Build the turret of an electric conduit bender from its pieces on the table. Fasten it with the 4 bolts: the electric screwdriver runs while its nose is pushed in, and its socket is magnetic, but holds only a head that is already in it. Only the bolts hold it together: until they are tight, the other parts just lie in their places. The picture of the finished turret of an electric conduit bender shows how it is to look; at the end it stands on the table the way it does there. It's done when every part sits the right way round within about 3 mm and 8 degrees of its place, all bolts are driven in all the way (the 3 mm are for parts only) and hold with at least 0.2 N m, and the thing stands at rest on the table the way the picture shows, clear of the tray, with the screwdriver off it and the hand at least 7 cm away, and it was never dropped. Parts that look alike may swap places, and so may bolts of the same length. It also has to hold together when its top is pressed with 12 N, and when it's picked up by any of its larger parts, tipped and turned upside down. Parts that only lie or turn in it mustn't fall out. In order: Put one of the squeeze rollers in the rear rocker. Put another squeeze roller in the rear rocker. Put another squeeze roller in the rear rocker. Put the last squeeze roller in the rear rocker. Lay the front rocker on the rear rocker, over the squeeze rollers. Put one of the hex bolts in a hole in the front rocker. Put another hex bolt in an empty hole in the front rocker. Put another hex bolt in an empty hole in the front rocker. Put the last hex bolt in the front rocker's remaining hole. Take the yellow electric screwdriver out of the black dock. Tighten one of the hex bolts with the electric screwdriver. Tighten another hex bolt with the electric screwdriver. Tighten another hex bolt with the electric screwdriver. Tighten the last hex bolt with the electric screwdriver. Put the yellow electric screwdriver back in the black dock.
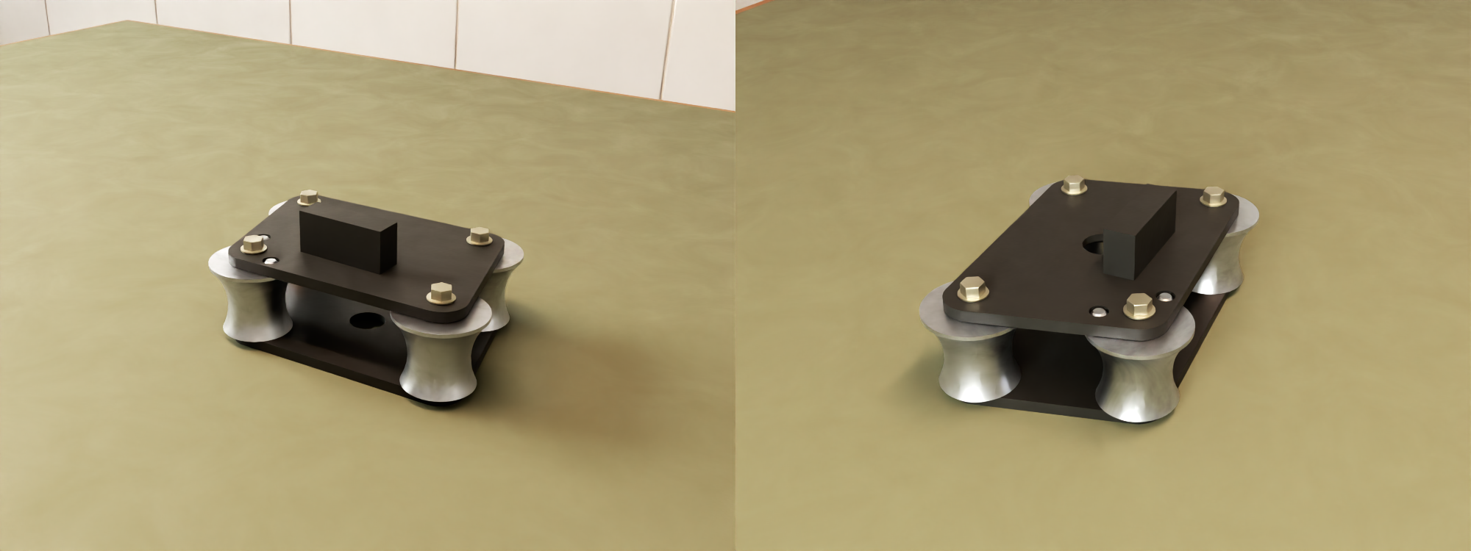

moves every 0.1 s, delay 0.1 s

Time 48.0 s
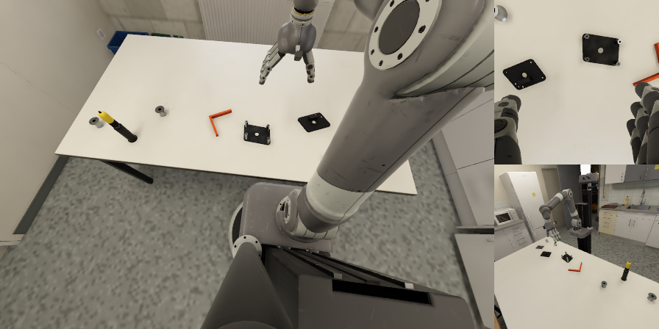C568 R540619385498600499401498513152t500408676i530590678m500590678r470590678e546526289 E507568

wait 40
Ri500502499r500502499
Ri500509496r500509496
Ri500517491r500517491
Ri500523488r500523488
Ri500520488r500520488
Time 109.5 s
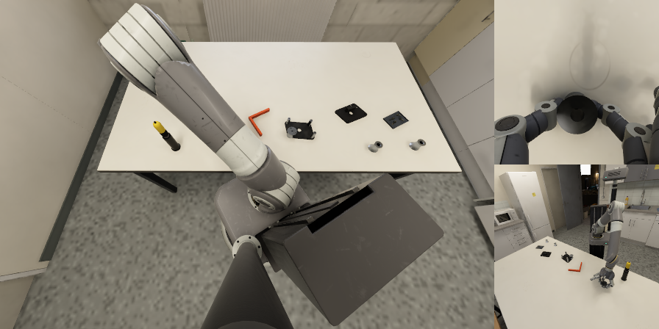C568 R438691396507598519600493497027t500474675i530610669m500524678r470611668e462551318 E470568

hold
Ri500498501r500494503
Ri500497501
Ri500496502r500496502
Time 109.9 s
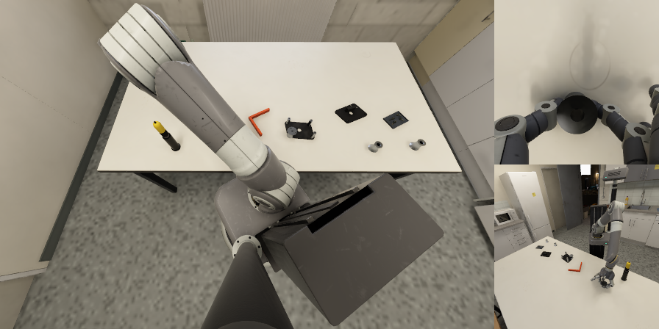C568 R438691396507598519600493498027t500474675i530606671m500524678r470602673e462551318 E470568

Ri500495502r500495502
Ri500495503
Ri500495502r500496502
Ri500495502r500497501
Ri500497501
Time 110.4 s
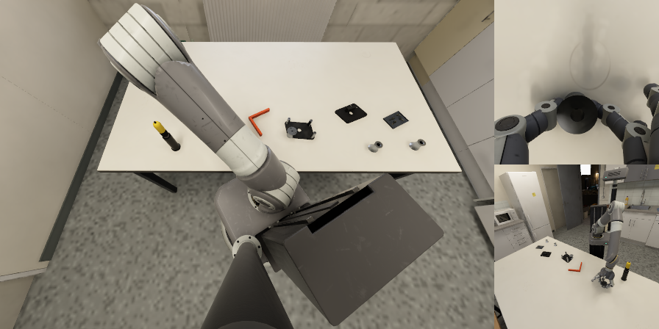C568 R438691396507598519600493498027t500474675i530599675m500524678r470596675e462551318 E470568

Ri500498501
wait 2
Ri500499500
R500498499
R500491499
R501481500
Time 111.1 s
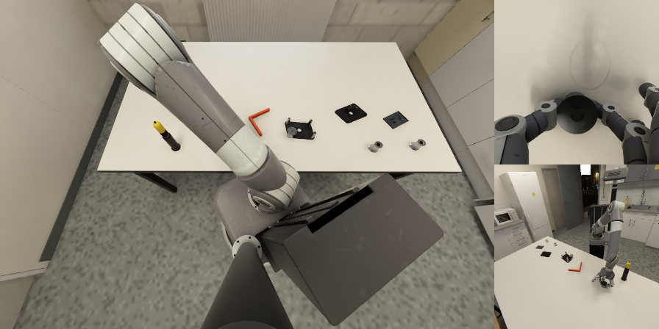C568 R438691395507598519600494498027t500474675i530594676m500524678r470594676e462551318 E470568

R509468499500499500500
R518461499500497500500
R533468498499494500500
R545480498499491500500
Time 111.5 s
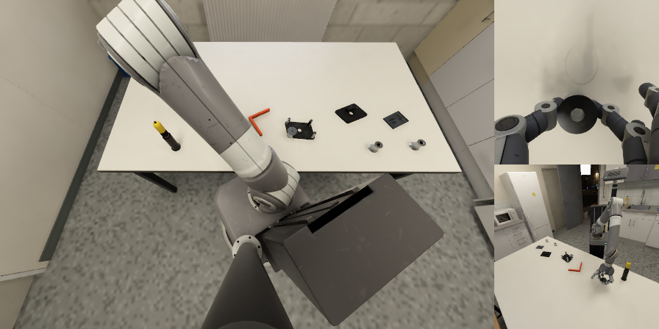C568 R442678395506598520600494500027t500474675i530594676m500524678r470594676e469543313 E470568

R551489498500490500500
R553492497500490500500
R553493496500490500500
R553494497500490500500
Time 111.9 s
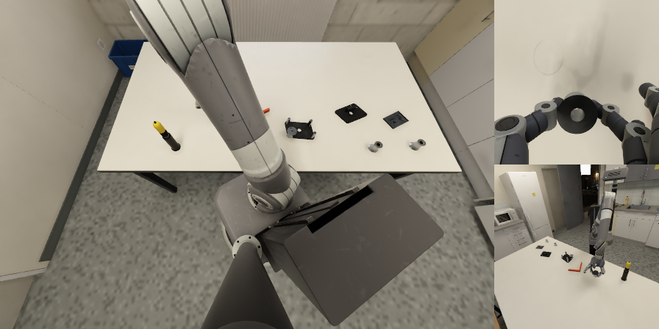C568 R463672394503598520599494515027t500474675i530594676m500524678r470594676e485534312 E470568

R553494497500490499500
R553494498499490499500
R552494498499490499500
R552494497500490500500
